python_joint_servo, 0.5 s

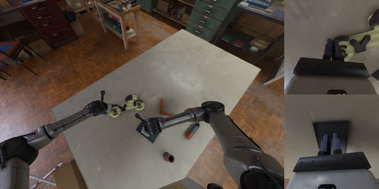R joints 45 35 -92 124 33 -78 -132, 321 -68 30, 18 19 -97, 70 -72 -1, 11. L joints 64 39 -96 97 46 -53 49, 543 153 42, 38 -18 -91, -40 -91 1, 6. Torso joints 361. Base. Head -16 62. Camera 222 -18 731, 45 -13 -88, -27 -96 0
right.servo_j([0.791, 0.613, -1.605, 2.165, 0.582, -1.355, -2.312])
right.gripper.move(0.011)
left.servo_j([1.108, 0.674, -1.675, 1.698, 0.802, -0.918, 0.862])
left.gripper.move(0.006)
torso.move(0.361)
base.move(0.000, 0.000, 0.000)
head.move(-0.275, 1.082)

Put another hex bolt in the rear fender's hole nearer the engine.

right.servo_j([0.779, 0.613, -1.614, 2.145, 0.567, -1.334, -2.317])
left.servo_j([1.100, 0.671, -1.675, 1.694, 0.793, -0.915, 0.867])
left.gripper.move(0.000)
